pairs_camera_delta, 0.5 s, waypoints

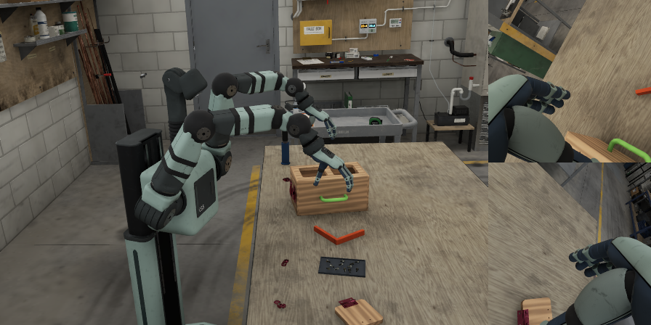R 258 64 1422, 5 94 35, 93 9 -37, 81, tips 13 -10 103, 18 89 104, 3 89 105, -11 90 102. L 277 -98 1798, 5 94 35, -93 -8 37, 81, tips 13 10 103, 18 -89 104, 3 -89 105, -11 -90 102. Base. Camera 892, -5 -94 -34

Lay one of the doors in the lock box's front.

R: position x=+3 y=-2 z=+6 rotation rx=-0.4 ry=-0.1 rz=+0.2 | L: position x=+3 y=+0 z=+7 rotation rx=-0.4 ry=+0.0 rz=+0.1 | base forward=+10 left=-46 turn_left=-6.7
